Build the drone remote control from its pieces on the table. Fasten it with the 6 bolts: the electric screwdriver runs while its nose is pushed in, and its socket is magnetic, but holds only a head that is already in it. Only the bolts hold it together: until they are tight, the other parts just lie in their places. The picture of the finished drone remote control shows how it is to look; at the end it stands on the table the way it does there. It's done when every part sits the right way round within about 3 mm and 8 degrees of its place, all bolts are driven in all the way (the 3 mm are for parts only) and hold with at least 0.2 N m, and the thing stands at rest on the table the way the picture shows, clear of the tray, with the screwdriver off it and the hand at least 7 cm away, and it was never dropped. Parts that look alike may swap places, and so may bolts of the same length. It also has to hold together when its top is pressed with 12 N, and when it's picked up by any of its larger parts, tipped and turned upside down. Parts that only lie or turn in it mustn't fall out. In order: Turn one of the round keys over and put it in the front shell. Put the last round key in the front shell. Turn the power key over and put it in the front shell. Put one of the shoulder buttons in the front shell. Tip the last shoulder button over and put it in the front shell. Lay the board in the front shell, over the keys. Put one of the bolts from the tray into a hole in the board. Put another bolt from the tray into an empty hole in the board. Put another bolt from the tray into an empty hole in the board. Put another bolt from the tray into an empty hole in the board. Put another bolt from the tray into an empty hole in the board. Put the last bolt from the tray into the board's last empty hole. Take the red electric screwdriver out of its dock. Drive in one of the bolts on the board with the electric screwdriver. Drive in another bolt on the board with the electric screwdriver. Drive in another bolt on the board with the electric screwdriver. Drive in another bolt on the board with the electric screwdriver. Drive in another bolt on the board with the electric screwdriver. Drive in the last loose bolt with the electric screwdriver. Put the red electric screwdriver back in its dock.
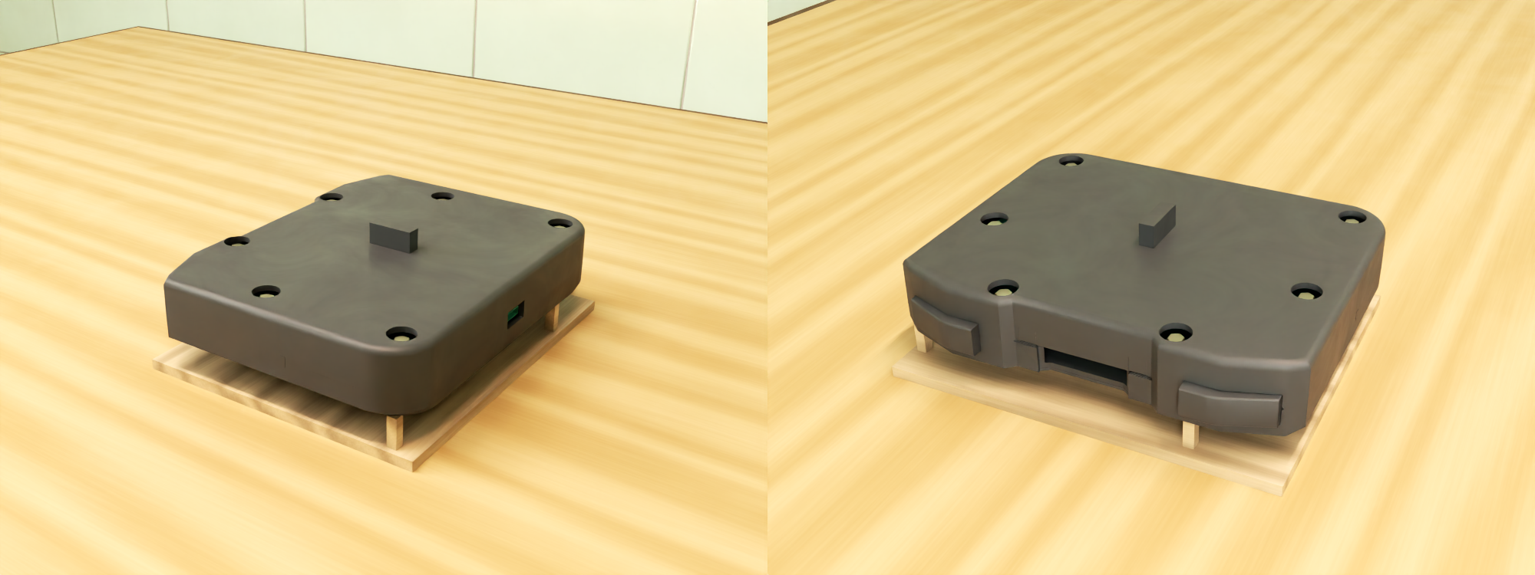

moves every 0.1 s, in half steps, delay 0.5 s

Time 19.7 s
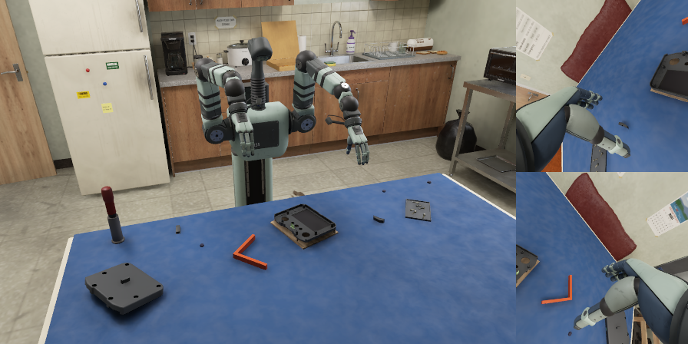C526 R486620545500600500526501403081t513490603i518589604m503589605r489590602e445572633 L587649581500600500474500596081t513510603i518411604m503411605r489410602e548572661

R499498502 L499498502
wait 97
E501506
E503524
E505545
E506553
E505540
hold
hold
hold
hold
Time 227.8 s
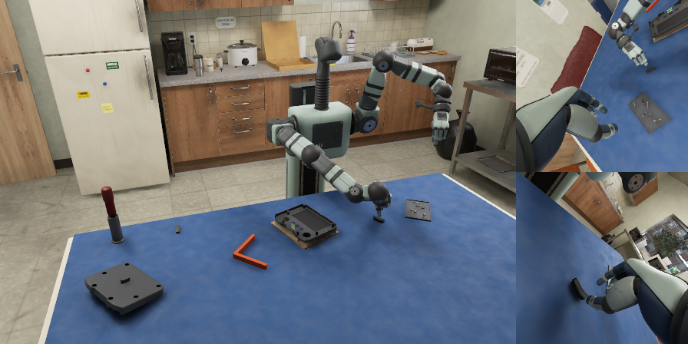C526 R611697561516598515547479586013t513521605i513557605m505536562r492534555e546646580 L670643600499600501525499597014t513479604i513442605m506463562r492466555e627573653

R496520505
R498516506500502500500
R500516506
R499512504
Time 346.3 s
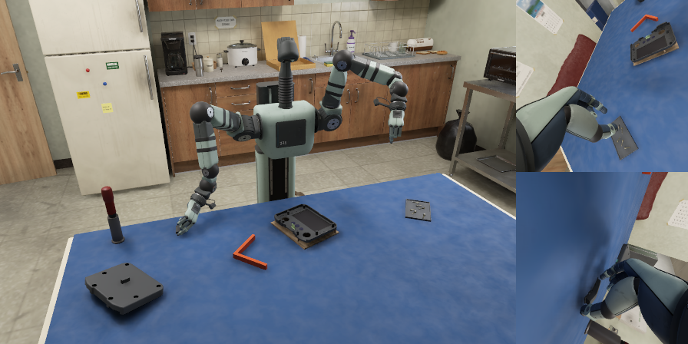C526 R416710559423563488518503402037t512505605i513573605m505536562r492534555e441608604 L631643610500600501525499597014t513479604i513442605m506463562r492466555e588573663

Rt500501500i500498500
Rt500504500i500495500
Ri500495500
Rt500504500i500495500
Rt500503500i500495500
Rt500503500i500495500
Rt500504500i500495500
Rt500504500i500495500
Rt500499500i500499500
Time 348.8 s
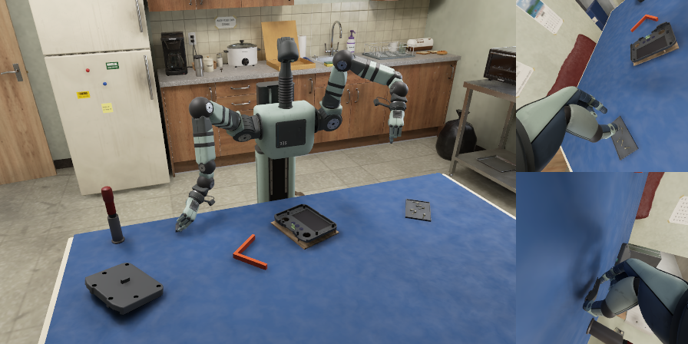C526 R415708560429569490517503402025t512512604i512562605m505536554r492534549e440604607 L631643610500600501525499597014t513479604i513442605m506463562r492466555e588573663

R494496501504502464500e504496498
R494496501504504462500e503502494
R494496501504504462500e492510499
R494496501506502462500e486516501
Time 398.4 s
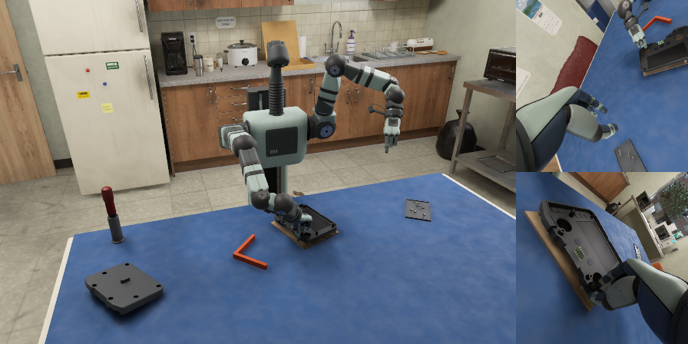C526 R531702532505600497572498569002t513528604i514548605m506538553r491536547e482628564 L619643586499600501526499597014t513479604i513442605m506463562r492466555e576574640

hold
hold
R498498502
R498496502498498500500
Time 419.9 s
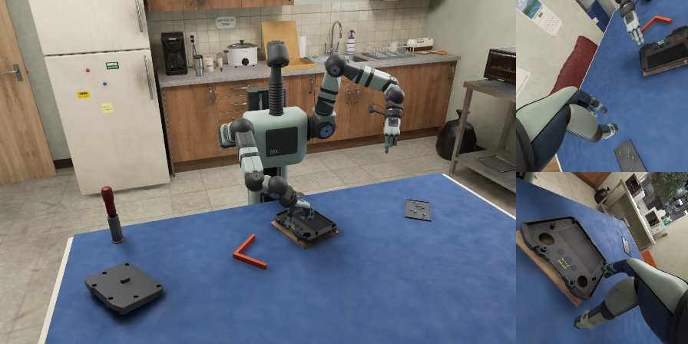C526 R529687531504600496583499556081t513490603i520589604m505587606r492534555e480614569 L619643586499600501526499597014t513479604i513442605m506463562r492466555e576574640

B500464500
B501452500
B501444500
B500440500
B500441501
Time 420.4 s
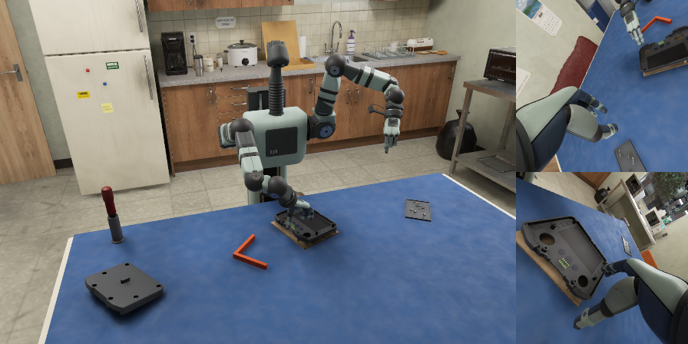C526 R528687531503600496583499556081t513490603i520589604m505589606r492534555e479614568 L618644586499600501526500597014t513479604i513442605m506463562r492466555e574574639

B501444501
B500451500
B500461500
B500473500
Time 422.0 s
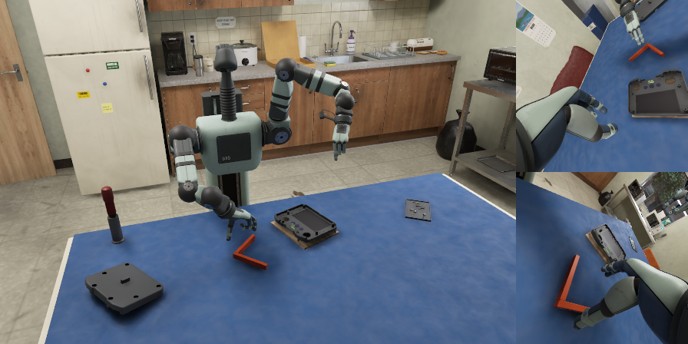C526 R478687518504600496583499556081t513490603i520589604m505589606r492534555e429614555 L567643573500600501525499597014t513479604i513442605m506463562r492466555e524574626

hold
hold
hold
hold
hold
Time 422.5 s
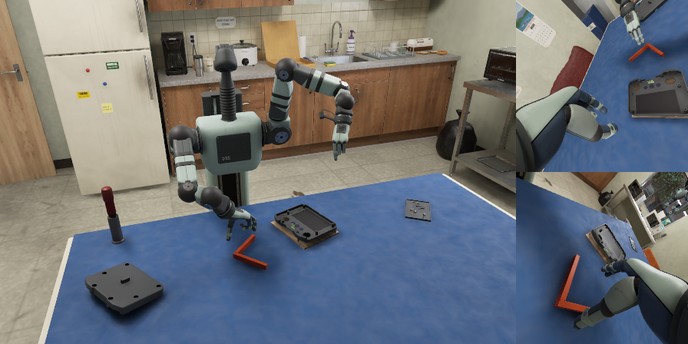C526 R478688518504600496583499556081t513490603i520589604m505589606r492534555e429614555 L567643573500600501525499597014t513479604i513442605m506463562r492466555e524574626

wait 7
Rt500505501i500497501
R488496499500506500500t500508501i500493501m500496500
R473492493498514500500t500511501i500490501m500493500
R455490485496522498500t500511500i500489500m500490500
R440492478496530498500t500511500i500490500m500489500
R430490473496534498500t500511500i500490500m500489500
R428488473494536499500i500489500m500489500
R428488473494536499500t500508500i500490500m500489500
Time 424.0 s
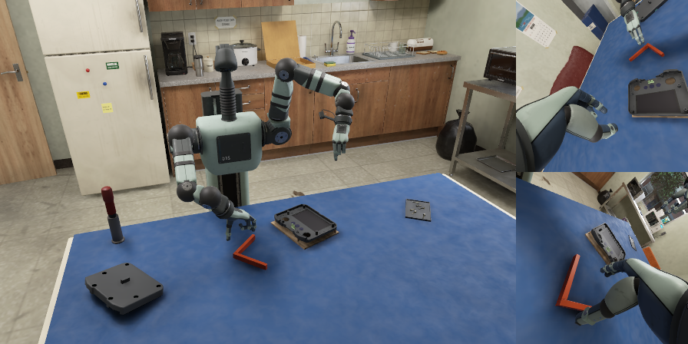C526 R477687517504600496584499554078t513495604i520584605m505587606r492534555e429613555 L568643573499600501525499597014t513479604i513442605m506463562r492466555e524574626

R428490475496536500500i500496500m500493500
R426492472496536500500i500497500m500495500
R427492468494536499500t500499500m500499500
R425490468494536501500t500504499i500496499m500497499r500500499
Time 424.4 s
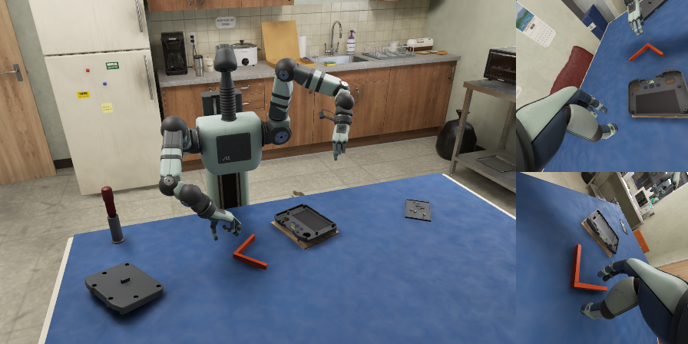C526 R463685511504600492594499533052t513508605i520571606m505574606r492534555e423606558 L567643573499600501525499597014t513479604i513442605m506463562r492466555e524574626

R425490468496536502500t500509499i500494499m500495499r500500497
R423490466496536502500t500511498i500494499m500494498
R421490466494536501500t500499500i500502500m500500501r500499500
R417492467494536501500i500504501m500502501r500500502
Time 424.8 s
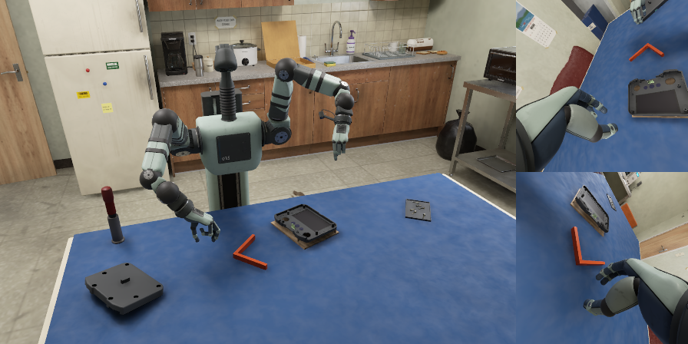C526 R447683505501599487600499505038t513514604i520564606m505565606r492534555e416601561 L567643573499600501525499597014t513479604i513442605m506463562r492466555e524574626

R417494469496536504500
R415496467496536504500t500497501
R415500465496534504500
R413508465496532502500
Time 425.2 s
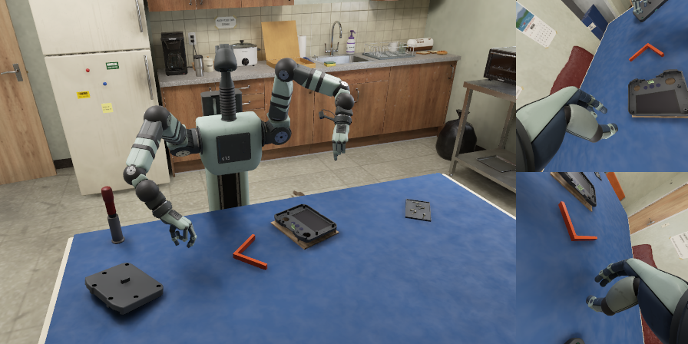C526 R430681497497599484597500478025t513522603i520558605m505560604r492534553e409598563 L567643573500600501525499597014t513479604i513442605m506463562r492466555e524574626

R413512467496528502500
R422520472498518502500
R438528476498510502500
R459528484
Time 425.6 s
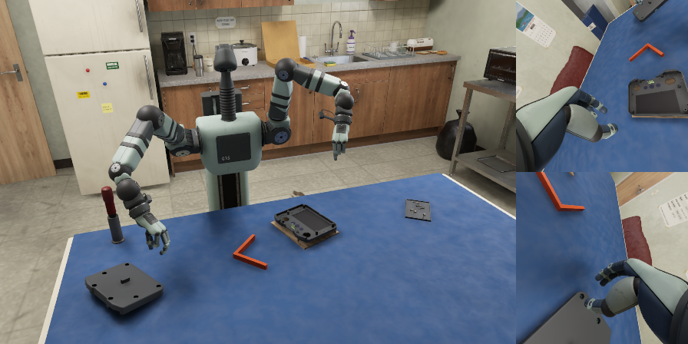C526 R412681489490598483588500452034t513516604i520563606m505563605r492534555e403598564 L567643573500600501525499597014t513479604i513442605m506463562r492466555e524574626

R479522492
R492514499
hold
hold
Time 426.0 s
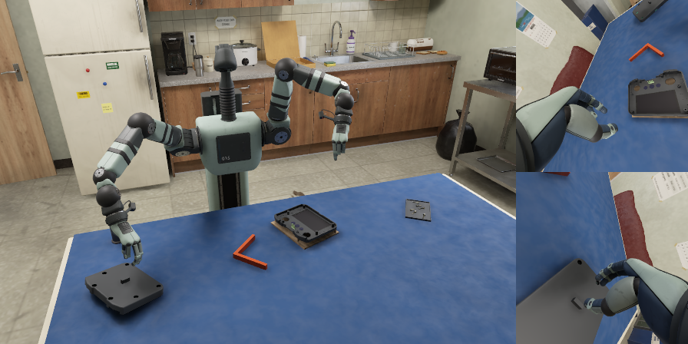C526 R393685482486598483578500437034t513516605i520563606m505563605r492534555e395604562 L567643573500600501525499597014t513479604i513442605m506463562r492466555e524574626

hold
hold
hold
hold
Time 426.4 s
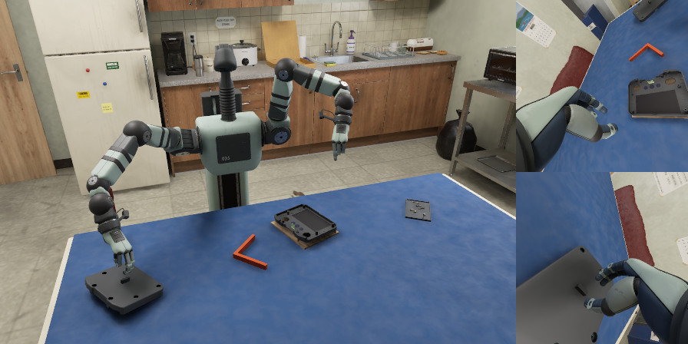C526 R389689480486597483577500437034t513516605i520563606m505563605r492534555e391610559 L567643573500600501525499597014t513479604i513442605m506463562r492466555e524574626

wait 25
R502502500t500503500i500497500m500497500
R502514498i500498500m500498500
R504526498t500508499i500496499m500496499r500500499
R504530496t501512498i499494499m500494499r500500497
R502530496t501512498i499494499m500494499
R500522498500500502500t500509498i500495499m500495499
R500516500t500506498i500496499m500496499r500500498
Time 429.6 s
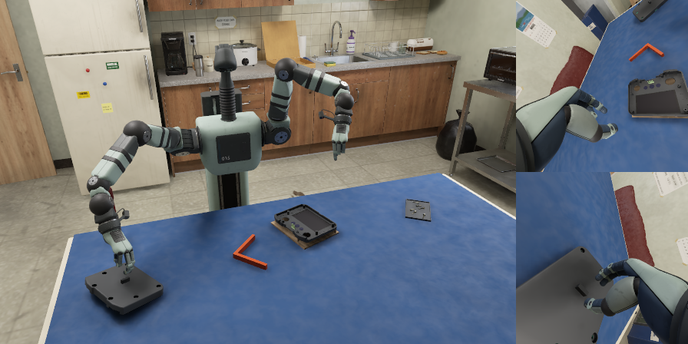C526 R389689480486597482577500437034t513516605i520562606m505563605r492534555e391610559 L567643573500600501525499597014t513479604i513442605m506463562r492466555e524574626

Rt499492502i501502501m500502501r500500503
R500500502
Rt499489502m500503501
Rt500496500
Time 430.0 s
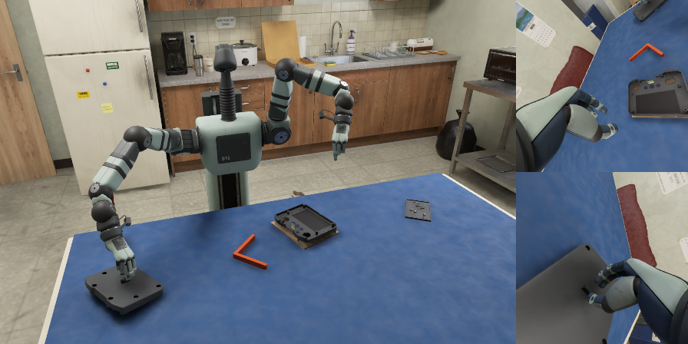C526 R390696478486597483577500437017t514527603i519556605m505556605r492534553e391615557 L567643573500600501525499597014t513479604i513442605m506463562r492466555e524574626

R500498502t500499500
hold
hold
R500500502
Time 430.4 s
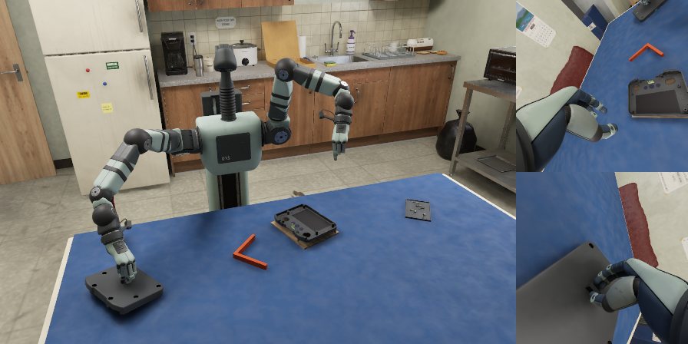C526 R390698478485597483577501437018t513525604i520556605m505556605r492534554e391616556 L567643573500600501525499597014t513479604i513442605m506463562r492466555e524574626

hold
R500502500
R498502500
R498504502
R500504502500500498500
R500498502500500500500
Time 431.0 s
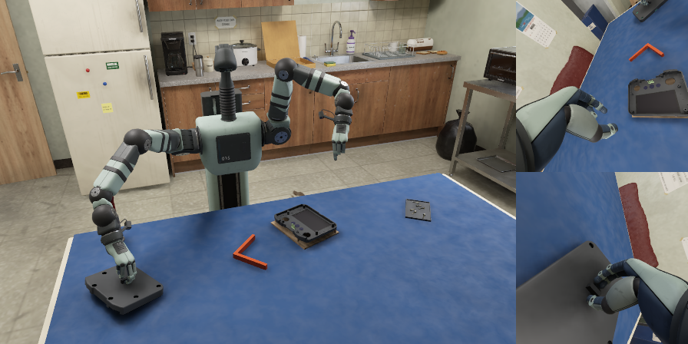C526 R389699478485597483577501437023t513522604i520557605m505557605r492534555e391616556 L567643573500600501525499597014t513479604i513442605m506463562r492466555e524574626

hold
R502498502
hold
hold
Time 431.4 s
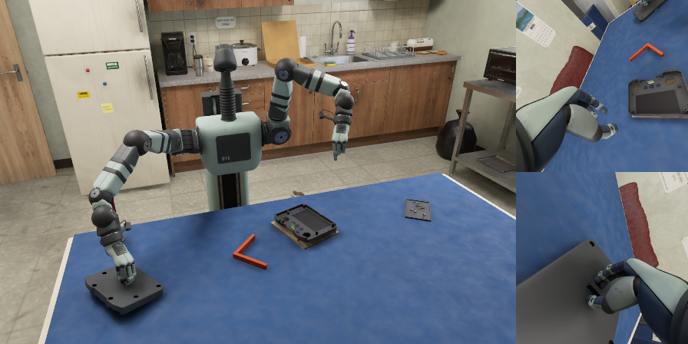C526 R389699478485597483577501437023t513522604i520557605m505557605r492534555e391617556 L567643573500600501525499597014t513479604i513442605m506463562r492466555e524574626

hold
hold
hold
hold
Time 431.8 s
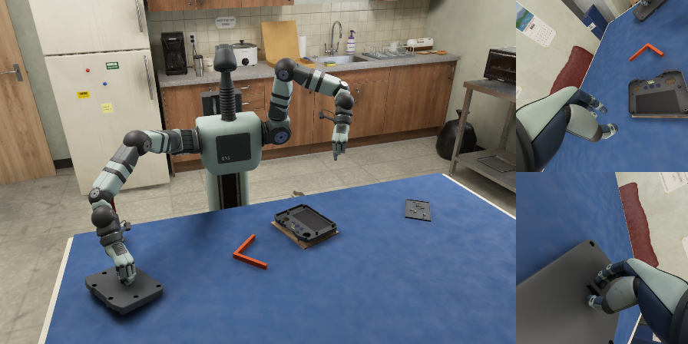C526 R389699478485597483577501437022t512522604i520557605m505557605r492534555e390617556 L567643573500600501525499597014t513479604i513442605m506463562r492466555e524574626

Rt500502500i500498500m500498500
Rt500505500i500495500m500495500
Ri500495500
Rt500504500i500494500m500495500
Rt500504500i500494500m500495500
Rt500504500i500494500m500495500
Rt500504500i500494500m500495500
Rt500504500i500499499m500497500
Rt500501500i499498499m500499500
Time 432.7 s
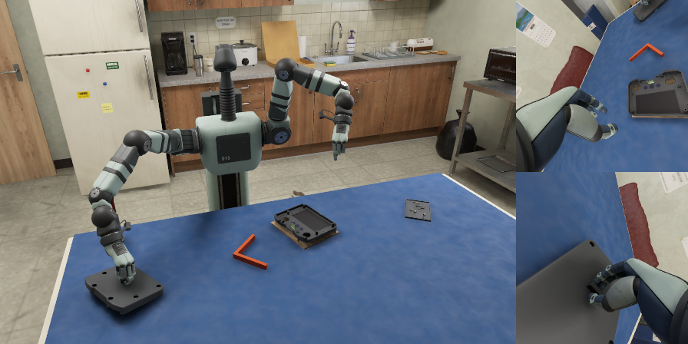C526 R389699478485597483577501437014t513526604i520552605m505552605r492534555e391617556 L567643573500600501525499597014t513479604i513442605m506463562r492466555e524574626

Rt500504498i499496498m500498498
Rt501508497i498493498m500496497r500500498
Rt501511496i498492498m499494497
Rr500500497
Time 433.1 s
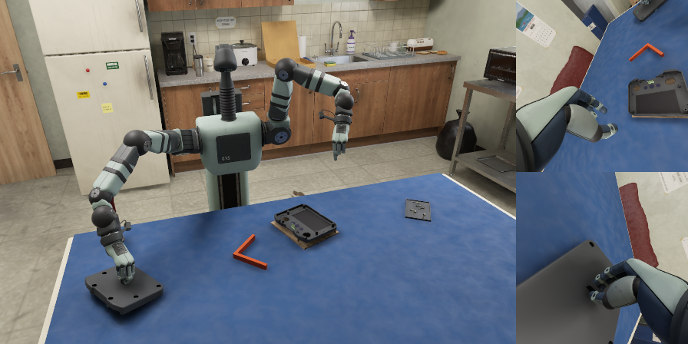C526 R389699477485597483577501437006t513529605i521547606m505548606r492534555e391617556 L567643573500600501525499597014t513479604i513442605m506463562r492466555e524574626

hold
Rm500495498r500500498
Ri499493497r500500498
Rr500500498
Rr500500498
Rr500500498
Rr500501498
Rr500501498
hold
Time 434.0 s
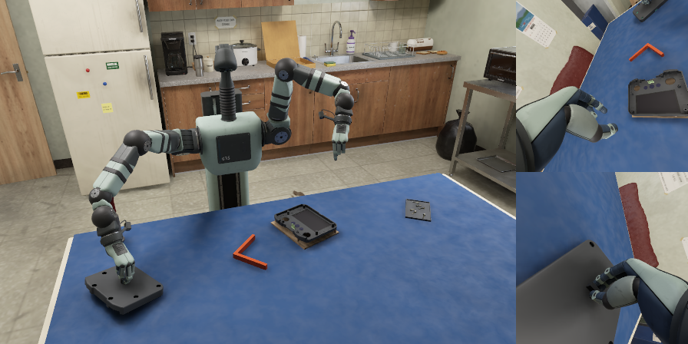C526 R389699478485597483577501437004t513531604i520547606m505547605r492534551e391617556 L567643573500600501525499597014t513479604i513442605m506463562r492466555e524574626

Rr500501499
Rr500501499
R500492504
R500482504
R502472502500500498500
R504468500
R502462500502500498500i499494498
R500458502507500495500
